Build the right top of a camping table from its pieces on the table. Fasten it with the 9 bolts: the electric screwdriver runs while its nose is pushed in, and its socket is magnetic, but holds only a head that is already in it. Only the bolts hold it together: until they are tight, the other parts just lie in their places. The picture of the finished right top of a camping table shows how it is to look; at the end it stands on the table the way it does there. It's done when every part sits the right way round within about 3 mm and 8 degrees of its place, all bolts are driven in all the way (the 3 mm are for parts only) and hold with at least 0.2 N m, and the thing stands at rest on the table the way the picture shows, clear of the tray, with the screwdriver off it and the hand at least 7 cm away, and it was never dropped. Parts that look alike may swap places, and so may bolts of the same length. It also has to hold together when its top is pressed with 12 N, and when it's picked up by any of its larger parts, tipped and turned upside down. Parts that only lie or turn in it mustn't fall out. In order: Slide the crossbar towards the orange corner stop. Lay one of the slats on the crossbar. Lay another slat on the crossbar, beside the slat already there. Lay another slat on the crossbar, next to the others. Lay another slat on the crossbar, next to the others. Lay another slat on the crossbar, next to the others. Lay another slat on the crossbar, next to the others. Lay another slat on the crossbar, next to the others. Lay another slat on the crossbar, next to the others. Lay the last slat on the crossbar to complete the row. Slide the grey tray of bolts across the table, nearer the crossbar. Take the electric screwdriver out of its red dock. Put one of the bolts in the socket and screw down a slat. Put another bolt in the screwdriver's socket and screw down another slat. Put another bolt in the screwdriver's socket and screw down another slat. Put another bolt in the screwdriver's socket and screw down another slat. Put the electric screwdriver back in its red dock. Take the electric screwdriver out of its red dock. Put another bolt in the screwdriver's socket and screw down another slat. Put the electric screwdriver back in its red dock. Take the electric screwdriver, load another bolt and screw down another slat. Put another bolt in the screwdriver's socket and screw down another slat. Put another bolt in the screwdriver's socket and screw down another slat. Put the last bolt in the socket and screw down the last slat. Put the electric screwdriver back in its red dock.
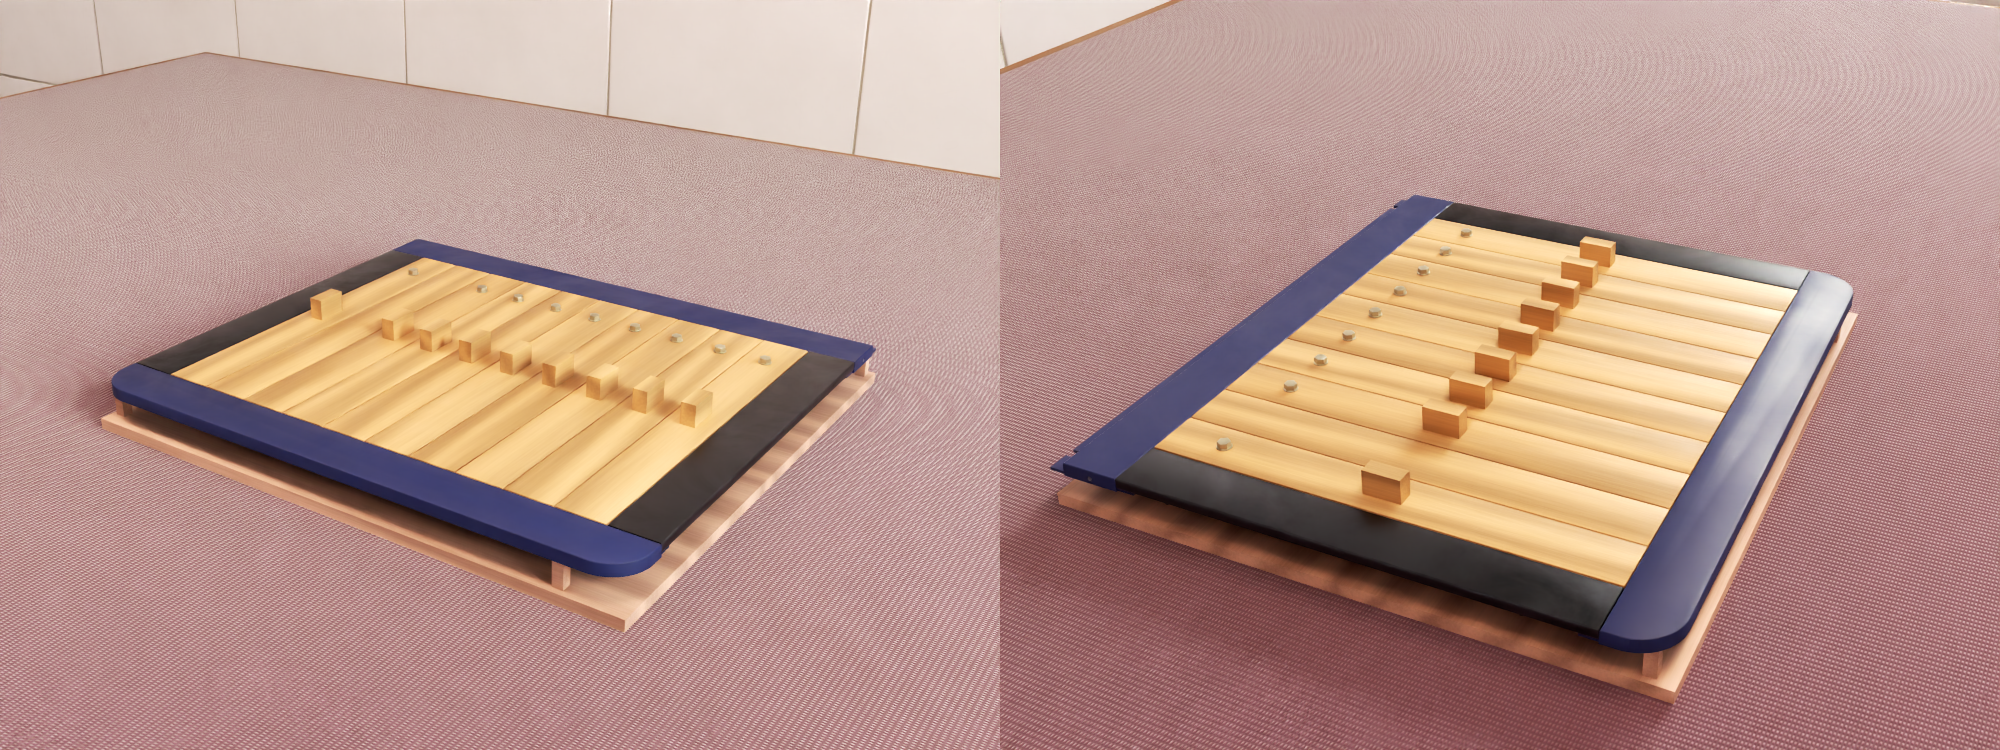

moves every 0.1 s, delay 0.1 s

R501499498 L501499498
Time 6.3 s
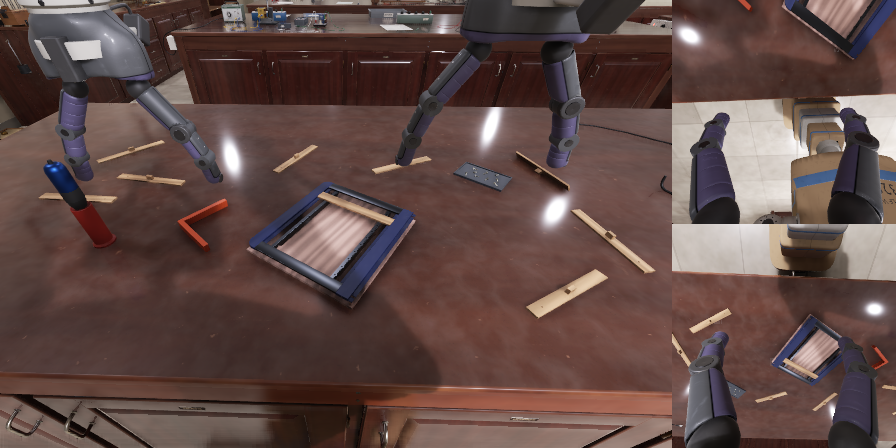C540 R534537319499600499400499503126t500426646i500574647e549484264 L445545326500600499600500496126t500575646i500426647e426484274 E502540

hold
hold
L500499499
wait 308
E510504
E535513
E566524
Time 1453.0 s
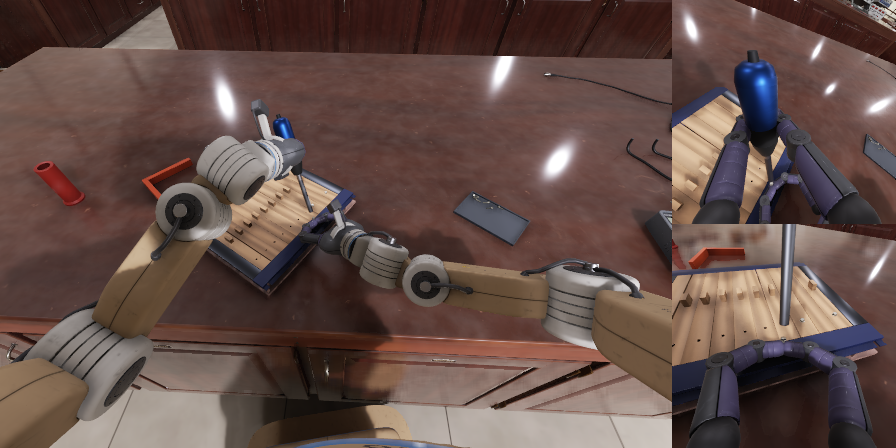C550 R487632361446540574581499559000t500493629i500505630e579594292 L482594375527546584593464490013t500491650i500461657e430594276 E492550

Lt503452459i497566482
Lt503451458i497566482
Lt503452459i497566482
Lt503451458i497566482
Lt503452459i497566482
Lt503451458i497566482
Lt503452459i497566482
Lt503451458i497565482
Lt503452459i497565482
Lt503451458i497565482
Lt503452459i497565482
Lt503451458i497565482
Lt503452459i497565483
Lt503451458i497565483
Lt503452459i497565483
Lt503451458i497566483
Lt503452459i497566483
Lt503451458i497566482
Lt503452459i497567482
Lt503451458i497567482
Lt503452459i497566482
Lt503451458i497566482
Lt503452459i497566482
Lt503451458i497566482
Lt503452459i497566482
Lt503451458i497566482
Lt503452459i497566482
Lt503451458i497566482
Lt503452459i497566482
Lt503451458i497566482
Lt503452459i497566482
Lt503451458i497566482
Lt503452459i497566482
Lt503451458i497566482
Lt503452459i497566482
Lt503451458i497567482
Lt503452459i497567481
Lt503451458i497567481
Lt503452459i497567481
Lt503451458i497566481
Lt503452459i497566481
Lt503451458i497566482
Lt503452459i497565482
Lt503451458i497565482
Lt503452459i497565482
Lt503451458i497565482
Lt503452459i497565482
Lt503451458i497565482
Lt503452459i497565482
Lt503451458i497565483
Lt503452459i497565483
Lt503451458i497565483
Lt503452459i497566483
Lt503451458i497566482
Lt503452459i497566482
Lt503451458i497566482
Lt503452459i497566482
Lt503451458i497566482
Lt503452459i497565482
Lt503451458i497565482
Lt503452459i497565482
Lt503451458i497565482
L500500498t503452459i497565483
L501501497t503451458i497565483
L501502496t503452459i497565483
L501502496t503451458i497566483
R500498499 Lt503452459i497566483
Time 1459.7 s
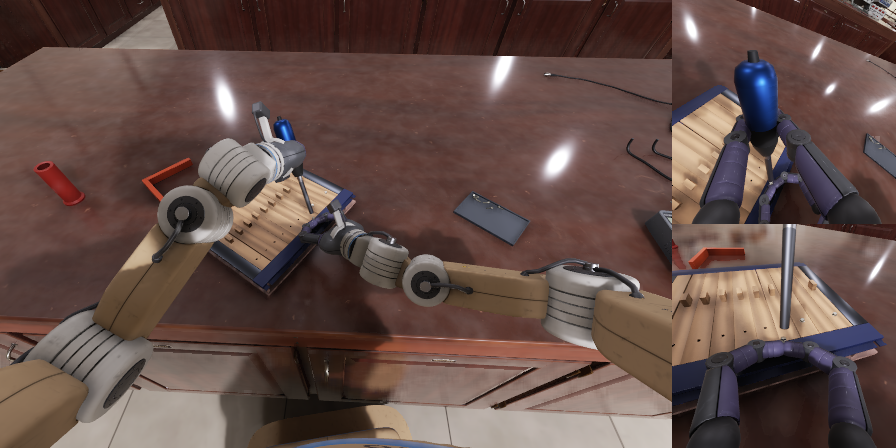C550 R487632361446540574581499559000t500493629i500505630e579594292 L482595374527546584593464490014t500491650i500460657e430594275 E492550

L500500497t503451458i497566482
Lt503452459i497566482
Lt503451458i497567482
Lt503452459i497566482
Lt503451458i497566482
Lt503452459i497566482
Lt503451458i497566482
Lt503452459i497566482
Lt503451458i497566482
Lt503452459i497566482
Lt503451458i497566482
Lt503452459i497566482
Lt503451458i497565482
Lt503452459i497565482
Lt503451458i497565482
Lt503452459i497565482
Lt503451458i497565482
Lt503452459i497565483
Lt503451458i497565483
Lt503452459i497565483
Lt503451458i497566483
Lt503452459i497566483
Lt503451458i497566482
Lt503452459i497566482
Lt503451458i497567482
Lt503452459i497566482
Lt503451458i497566482
Lt503452459i497566482
Lt503451458i497566482
Lt503452459i497566482
Lt503451458i497565482
Lt503452459i497565482
Lt503451458i497565482
Lt503452459i497565482
Lt503451458i497565482
Lt503452459i497565483
Lt503451458i497565483
Lt503452459i497565483
Lt503451458i497566483
Lt503452459i497566483
Lt503451458i497566482
Lt503452459i497566482
Lt503451458i497567482
Lt503452459i497566482
Lt503451458i497566482
Lt503452459i497566482
Lt503451458i497566482
Lt503452459i497566482
Lt503451458i497566482
Lt503452459i497565482
Lt503451458i497565482
Lt503452459i497565482
Lt503451458i497565482
Lt503452459i497565482
Lt503451458i497565483
Lt503452459i497565483
Lt503451458i497565483
Lt503452459i497566483
Lt503451458i497566483
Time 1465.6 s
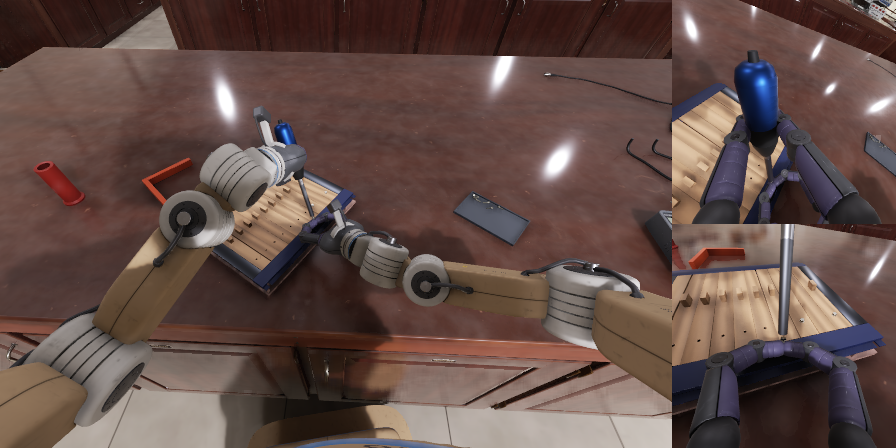C550 R488632361446540574581499559000t500493629i500505630e579594292 L482596374527546584593464490014t500491650i500460657e429595275 E492550

Lt503452459i497566482
Lt503451458i497566482
Lt503452459i497567482
Lt503451458i497566482
Lt503452459i497566482
Lt503451458i497566482
Lt503452459i497566482
Lt503451458i497566482
Lt503452459i497565482
Lt503451458i497565482
Lt503452459i497565482
Lt503451458i497565482
Lt503452459i497565482
Lt503451458i497565483
Lt503452459i497565483
Lt503451458i497565483
Lt503452459i497566483
Lt503451458i497566482
Lt503452459i497566482
Lt503451458i497566482
Lt503452459i497566482
Lt503451458i497566482
Lt503452459i497565482
Lt503451458i497565482
Lt503452459i497565482
Lt503451458i497565482
Lt503452459i497565482
Lt503451458i497565483
Lt503452459i497565483
Lt503451458i497565483
Lt503452459i497565483
Lt503451458i497566483
Lt503452459i497566482
Lt503451458i497566482
Lt503452459i497566482
Lt503451458i497566482
Lt503452459i497566482
Lt503451458i497566482
Lt503452459i497566482
Lt503451458i497566482
Lt503452459i497566482
Lt503451458i497566482
Lt503452459i497566482
Lt503451458i497566482
Lt503452459i497566482
Lt503451458i497566482
Lt503452459i497566482
Lt503451458i497566482
Lt503452459i497566482
Lt503451458i497566482
Lt503452459i497566482
Lt503451458i497566482
Lt503452459i497566482
Lt503451458i497566482
Lt503452459i497566482
Lt503451458i497566482
L501499498t503452459i497566482
L501500497t503451458i497566482
L501500497t503452459i497566482
L501500497t503451458i497566482
L501501497t503452459i497566482
L501502497t503451458i497566482e498499501
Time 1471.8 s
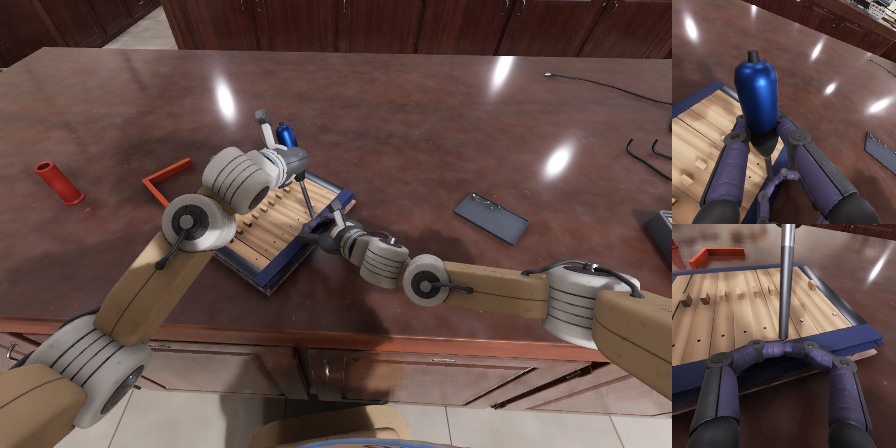C550 R488632361446540574581499559000t500493629i500505630e579594292 L483597373527546584593464490014t500491650i500460657e429595274 E492550

L501502497t503452459i497566482
R499498499 L501503497t503451458i497566482
L501504497t503452459i497566482
L501504497t503451458i497566482
L501505497t503452459i497566482
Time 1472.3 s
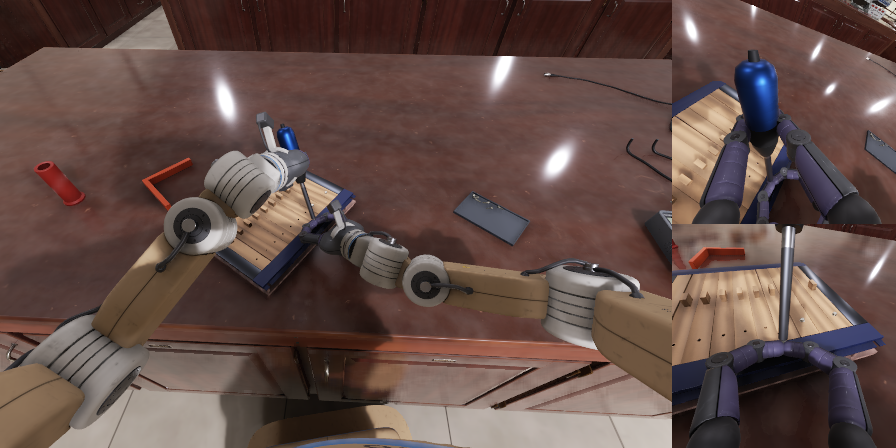C550 R488632361446540574581499559000t500493629i500505630e579594292 L483598373527546584593464489014t500491650i500460657e428595274 E492550

Rt500502500 Lt503451458i497566482
L501503497t503452459i497566482
Ri500494496 Lt503451458i497566482
Ri500493495 L501502498t503452459i497566482
Rt500503499 Lt503451458i497566482
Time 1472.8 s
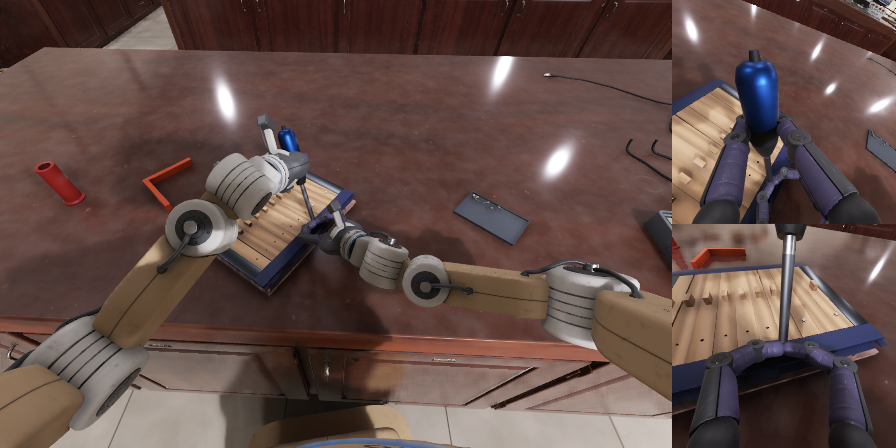C550 R487632360446540574581499559000t500493630i500505630e579594292 L483598372527546584593465489014t500491650i500460657e428595274 E492550

Rt500503499i500494496 L500499499t503452459i497566482
Rt500504498i500497500 L499497499t503451458i497566482
L500498499t503452459i497566482
Lt503451458i497566482
Lt503452459i497566482
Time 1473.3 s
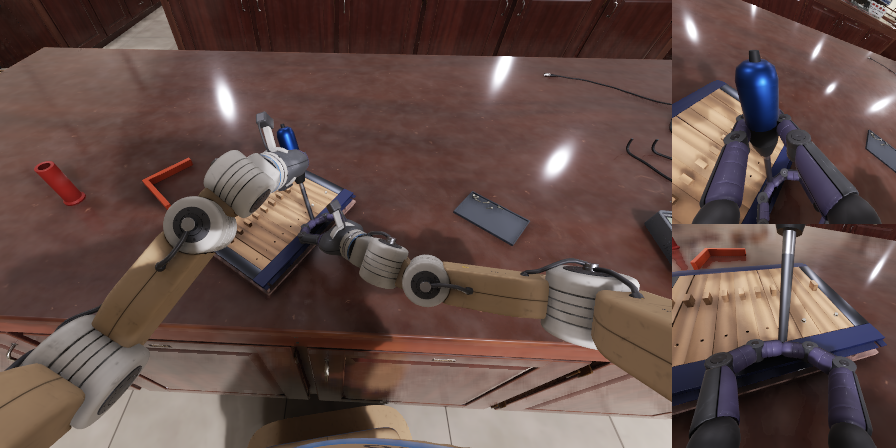C550 R487632360446540574581499559000t500492630i500504629e579594292 L483598373527546584593465489014t500491650i500460657e429595275 E492550

Lt503451458i497566482
Lt503452459i497566482
Lt503451458i497566482
Lt503452459i497566482
Lt503451458i497566482
Lt503452459i497566482
Lt503451458i497566482
Lt503452459i497566482
Lt503451458i497566482
Lt503452459i497566482
Lt503451458i497566482
Lt503452459i497566482
Lt503451458i497566482
Lt503452459i497566482
Lt503451458i497566482
Lt503452459i497566482
Lt503451458i497566482
Lt503452459i497566482
Lt503451458i497566482
Lt503452459i497566482
Lt503451458i497566482
Lt503452459i497566482
Lt503451458i497566482
Lt503452459i497566482
Lt503451458i497566482
Lt503452459i497566482
Lt503451458i497566482
Lt503452459i497566482
Lt503451458i497566482
Lt503452459i497566481
Lt503451458i497566481
Lt503452459i497566482
Lt503451458i497565482
Lt503452459i497565482
Lt503451458i497565482
Lt503452459i497565482
Lt503451458i497565482
Lt503452459i497565483
Lt503451458i497564483
Lt503452459i497565483
Lt503451458i497566483
Lt503452459i497566483
Lt503451458i497566482
Lt503452459i497566482
Lt503451458i497567482
Lt503452459i497566482
Lt503451458i497566482
Lt503452459i497566482
Lt503451458i497565482
Lt503452459i497565482
Lt503451458i497565482
Lt503452459i497565482
Lt503451458i497565482
Lt503452459i497565483
Lt503451458i497565483
Lt503452459i497565483
Lt503451458i497565483
Lt503452459i497566483
Lt503451458i497566482
Lt503452459i497566482
Lt503451458i497566482
Lt503452459i497566482
Lt503451458i497566482
Lt503452459i497566482
Lt503451458i497566482
Lt503452459i497566482
Lt503451458i497566482
Lt503452459i497566482
Lt503451458i497566482
Lt503452459i497566482
Lt503451458i497566482
Lt503452459i497566482
Lt503451458i497566482
Lt503452459i497566482
Lt503451458i497566482
Rt500503498i500499500 Lt503452459i497566482
Rt500499499i500503501 Lt503451458i497566482
Rt500495500i500509502 Lt503452459i497566482
Rt500493500i500511502 Lt503451458i497566482
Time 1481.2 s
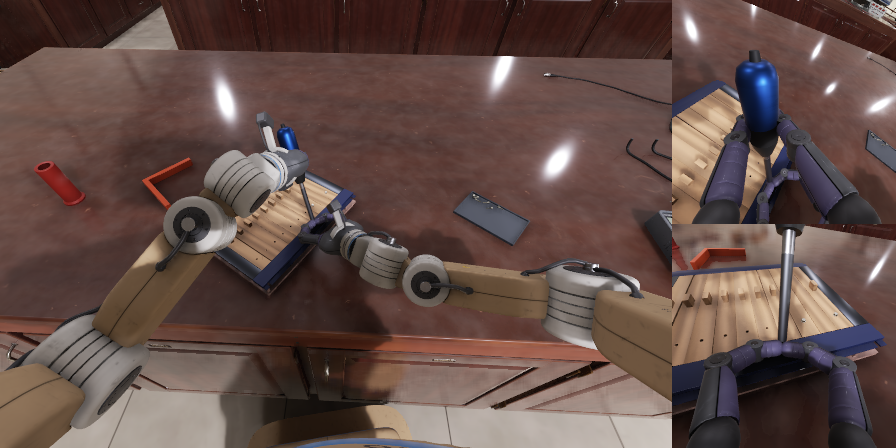C550 R487632361446540574581499559000t500490630i500507629e579594292 L483598373527546584593465489014t500490650i500460657e429595274 E492550

Rt500493500 Lt503452459i497566482
Rt500495500 Lt503451458i497566482
Rt500497500 Lt503452459i497566482
Rt500499500 Lt503451458i497566482
Rt500501500 L499497499t503452459i497566482
L499496500t503451458i497566482
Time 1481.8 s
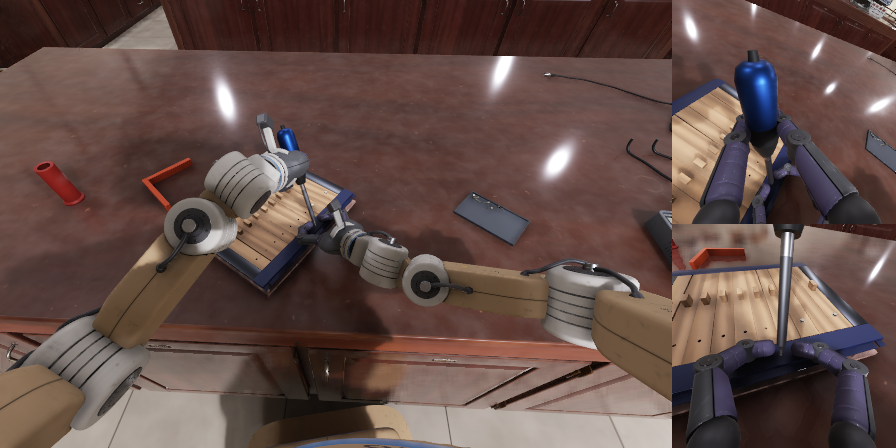C550 R487632361446540574581499559016t500483630i500515631e579594292 L483598372527547584593464490014t500491650i500460657e429595274 E492550

L498495501t503452459i497566482
Rt500501500 L498493502501501501500t503451458i497566482
L498491501503501502500t503452459i497566482
Rt500501500 L500491499505502503500t503451458i497566482
R500498500 L502491496507503504500t503452459i497566482
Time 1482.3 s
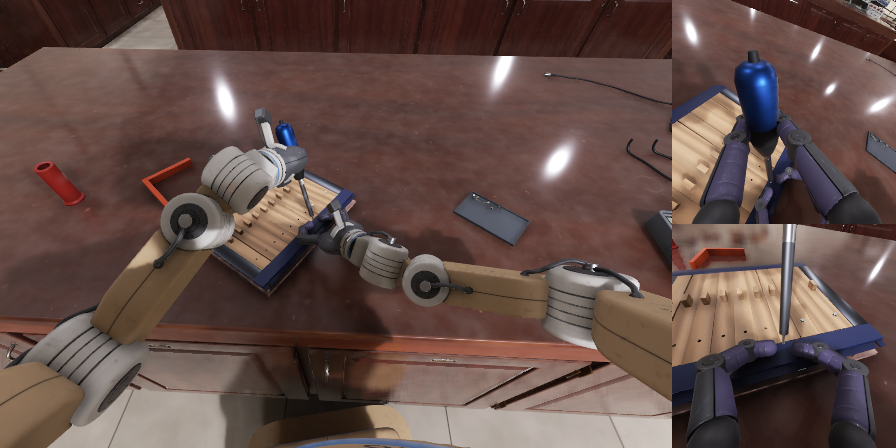C550 R487632360446540574581499559014t500484630i500515631e579594292 L482596374528545585593466488014t500490650i500460657e428594275 E492550

R500497500500501501500 L504492493510504505500t503451458i497566482
L506494491512505506500t503452459i497566482e483500499
R500498499 L506496489512506507500t503451458i497566482
R501498500 L506497489512506507500t503452459i497566482
L506498490512505507500t503451458i497566482
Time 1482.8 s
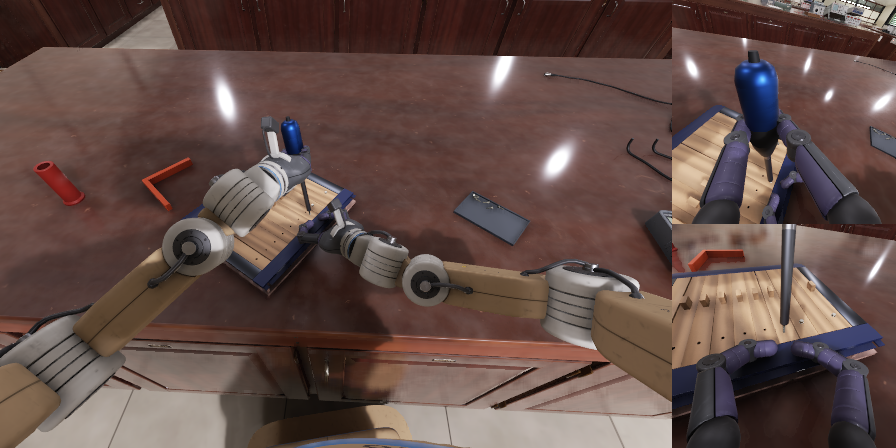C550 R488632361447539575581500558014t500485630i500515631e579594292 L485593370531531590594479474014t500491650i500460657e421595274 E492550

R500498499 L505500491510504506500t503452459i497566482
L503500493508504505500t503451458i497566482
L501500496506503503500t503452459i497566482
L500500498504502502500t503451458i497566482
L500500499t503452459i497566482
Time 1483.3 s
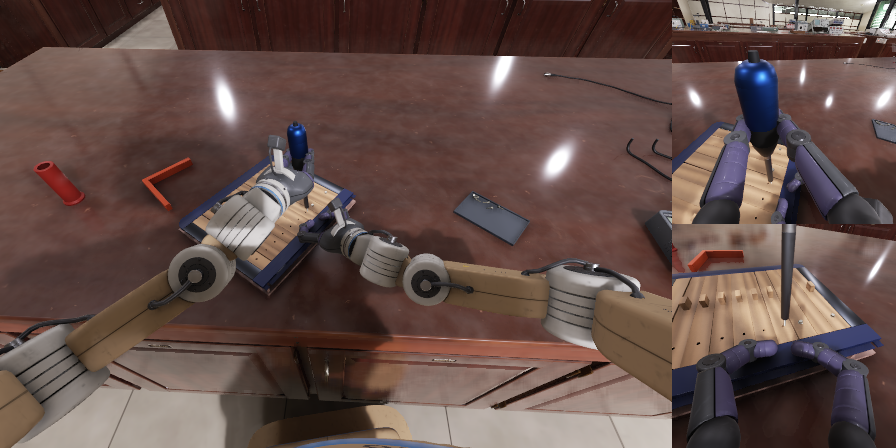C550 R488631361447539575581500558014t500485630i500515631e579594292 L487594368535520591594492466014t500491650i500460657e417596272 E492550

Lt503451458i497566482
Lt503452459i497566482
Lt503451458i497566482
Lt503452459i497566482
Lt503451458i497566482
Lt503452459i497566482
Lt503451458i497566482
Lt503452459i497566482
Lt503451458i497566482
Lt503452459i497566482
Lt503451458i497566482
Lt503452459i497566482
Lt503451458i497566482
Lt503452459i497566482
Lt503451458i497566482
Lt503452459i497566482
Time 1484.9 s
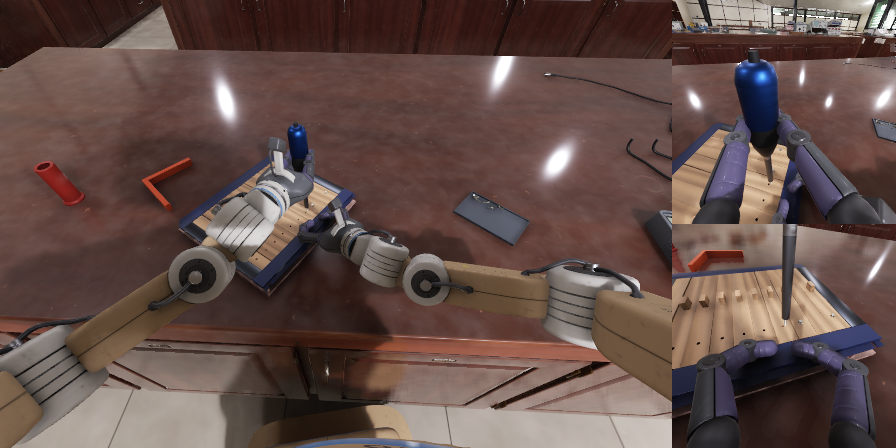C550 R488631361447539575581500558014t500485630i500515631e579594292 L487594368536520591593492465014t500491650i500460657e417596272 E492550

Lt503451458i497566482
Lt503452459i497566482
Lt503451458i497566482
Lt503452459i497566482
Lt503451458i497566482
Lt503452459i497566482
Lt503451458i497566482
Lt503452459i497566482
Lt503451458i497566482
Lt503452459i497566482
Lt503451458i497566482
Lt503452459i497566482
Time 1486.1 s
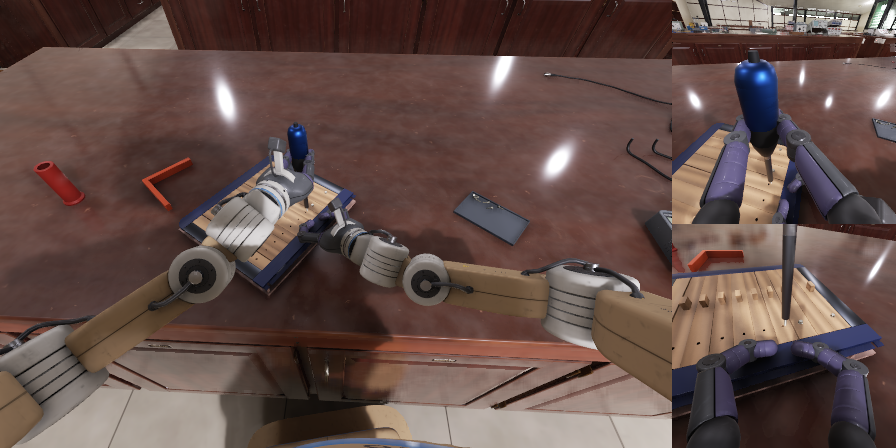C550 R488631361447539575581500558014t500485630i500515631e579594292 L487594368536520591593492465014t500491650i500460657e417596272 E492550

Lt503451458i497566482
Lt503452459i497566482
Lt503451458i497566482
Lt503452459i497566482
L499498499t503451458i497566482
L498498499t503452459i497566482
L497498499t503451458i497566482
L497499499t503452459i497566482
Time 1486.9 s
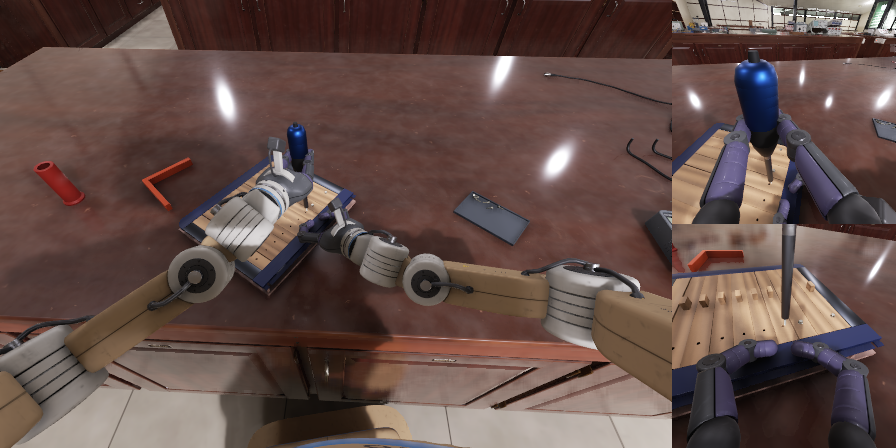C550 R488631361447539575581500558014t500485630i500515631e579594292 L486594368536520591593492465014t500491650i500460657e416596272 E492550

Lt503451458i497566482
L499500499t503452459i497566482
L499501499t503451458i497566482
L500502498t503452459i497566482
L500501498t503451458i497566482
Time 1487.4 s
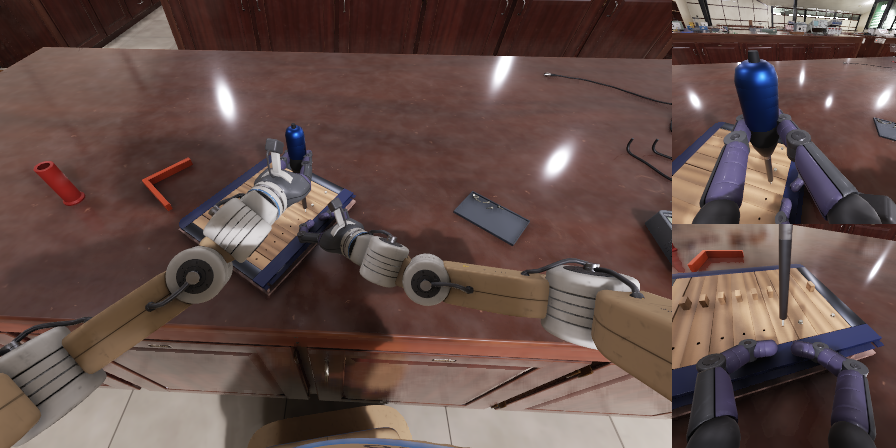C550 R488631361447539575581500558014t500485630i500515631e579594292 L486595368536520591593492465014t500491650i500460657e416596271 E492550

L500500499t503452459i497566482
L500500499t503451458i497566482
L500501499t503452459i497566482
Lt503451458i497566482
L500500499t503452459i497566482e499497502
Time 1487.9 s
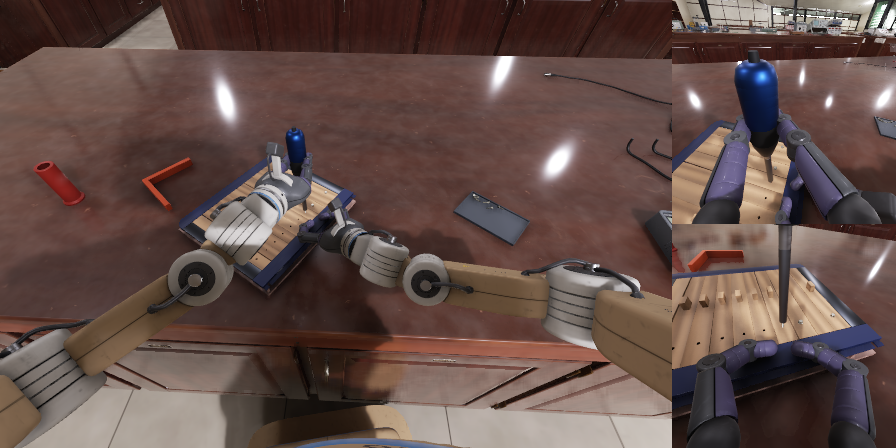C550 R488631361447539575581500558014t500485630i500515631e579594292 L486596368536520591593492465014t500491650i500460657e416597271 E492550

Lt503451458i497566482
L499499499t503452459i497566482
Lt503451458i497566482
Lt503452459i497566482
Lt503451458i497566482
Lt503452459i497566482
Lt503451458i497566482
Lt503452459i497566482
Lt503451458i497566482
Lt503452459i497566482
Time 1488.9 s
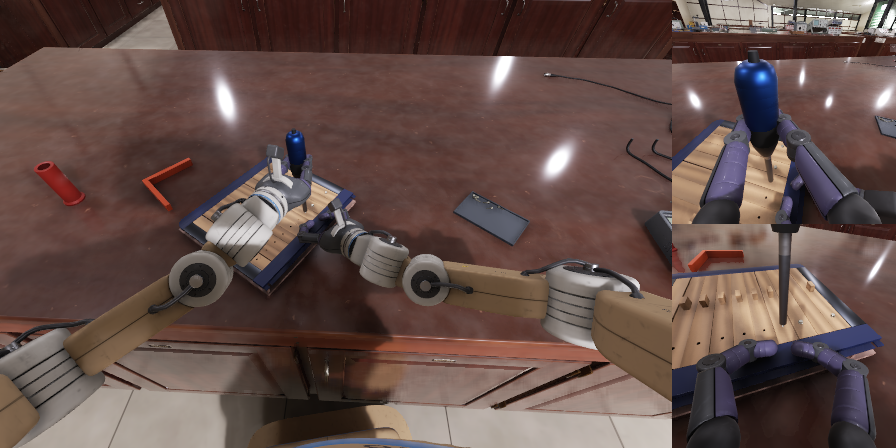C550 R488632361447539575581500558014t500485630i500515631e579594292 L486597368536520591593492465014t500491650i500460657e416596271 E492550

Lt503451458i497566482
Lt503452459i497566482
Lt503451458i497566482
L500499498t503452459i497566482
L500501498t503451458i497566482
L500505499t503452459i497566482
L500507499t503451458i497566482
L500506499t503452459i497566482
L500506499t503451458i497566482
Lt503452459i497566482
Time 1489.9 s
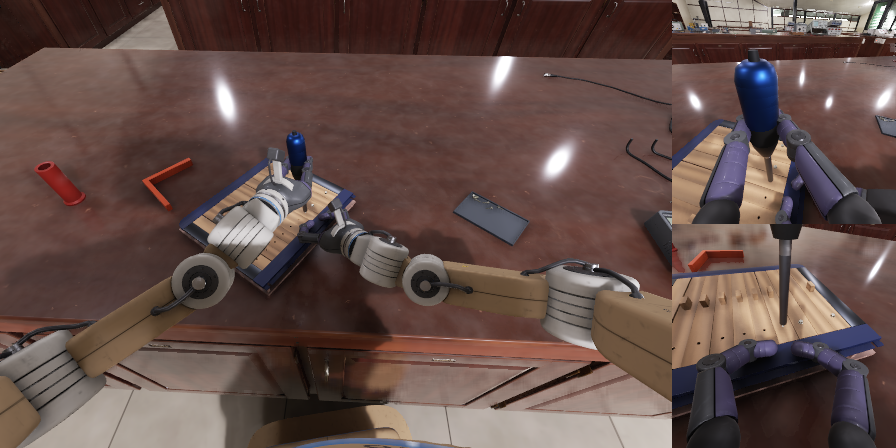C550 R488632361447539575581500558014t500485630i500515631e579594292 L486598368536519591593493465014t500491650i500460657e416597271 E492550

Lt503451458i497566482
Lt503452459i497566482
Lt503451458i497566482
Lt503452459i497566482
L499505498t503451458i497566482
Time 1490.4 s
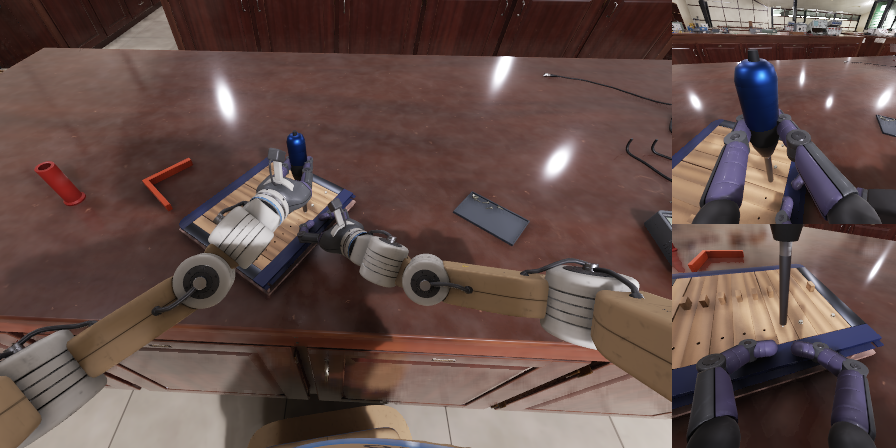C550 R488632361447539575581500558014t500485630i500515631e579594292 L486599368536519591593493465014t500491650i500460657e416597271 E492550

Lt503452459i497566482
Lt503451458i497566482
Lt503452459i497566482
Lt503451458i497566482
Lt503452459i497566482
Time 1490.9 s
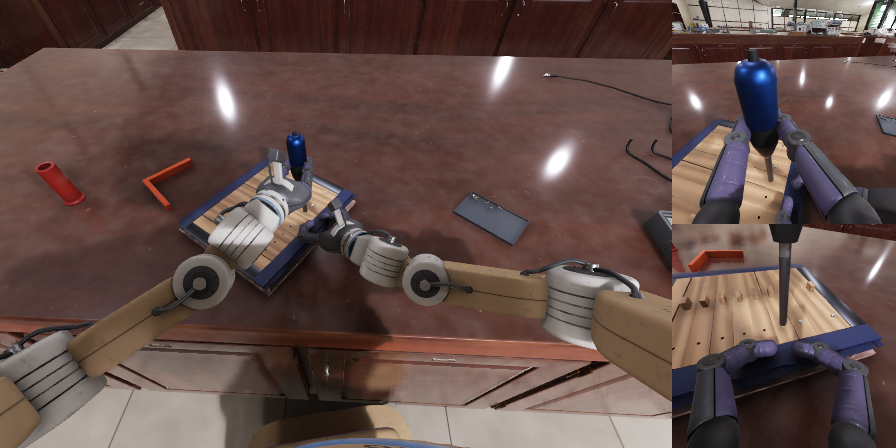C550 R488632361447539575581500558014t500485630i500515631e579594292 L486599368536519591593493465014t500491650i500460657e416597271 E492550

Lt503451458i497566482
Lt503452459i497566482
Lt503451458i497566482
L500504498499501500500t503452459i497566482
Lt503451458i497566482
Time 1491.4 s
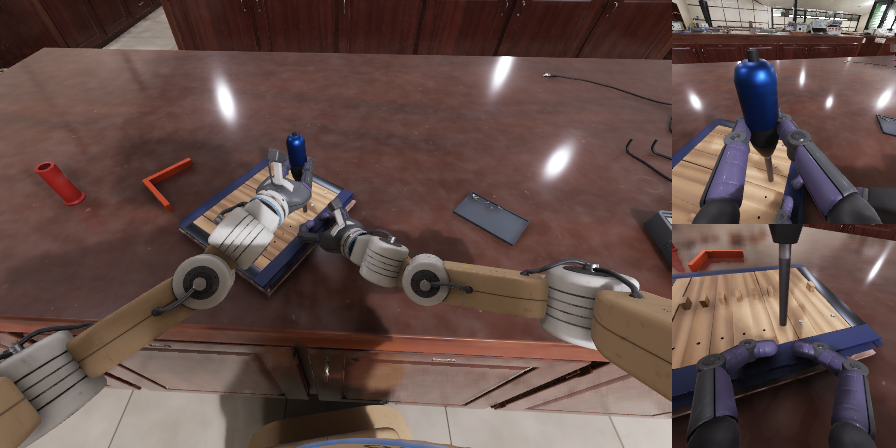C550 R488632361447539575581500558014t500485630i500515631e579594292 L486599368536519591593493465014t500491650i500460657e416597271 E492550

L499504499t503452459i497566482
Lt503451458i497566482
Lt503452459i497566482
Lt503451458i497566482
Lt503452459i497566482
